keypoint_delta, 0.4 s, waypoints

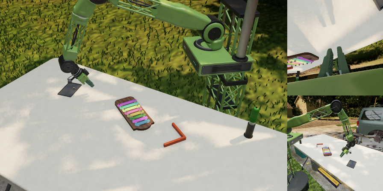R -313 1063 1561, 51 82 26, -46 0 89, 14. Base. Camera 1123, 1 59 81, 100 -1 0

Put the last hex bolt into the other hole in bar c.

R428508545521484444548483452
